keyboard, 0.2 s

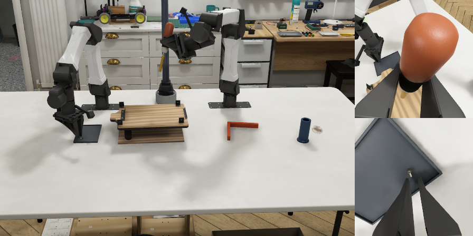R -391 813 1492, 0 100 -2, -49 -2 -87, 12. L -49 473 1644, -89 39 25, 40 38 83, 29. Camera 835, 0 44 90, 100 0 0

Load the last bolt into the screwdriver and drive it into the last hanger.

R> f1 L> x10
